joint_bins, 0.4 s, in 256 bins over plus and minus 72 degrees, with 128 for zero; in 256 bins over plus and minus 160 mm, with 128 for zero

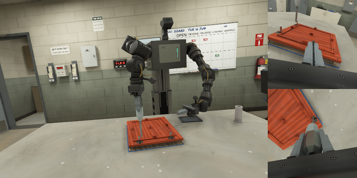R joints 94 29 -127 43 -66 28 46, 652 -453 232, 0 0 -100, 89 -46 0, 34. L joints 48 0 -125 42 42 30 -101, 505 -146 97, 11 -99 -7, -99 -11 0, 2. Torso joints 847. Base. Camera 1255 -586 428, -97 18 -16, 20 98 -9

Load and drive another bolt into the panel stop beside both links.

136 136 142 160 120 111 146 56 128 128 128 128 128 128 128 7 128 128 128 128
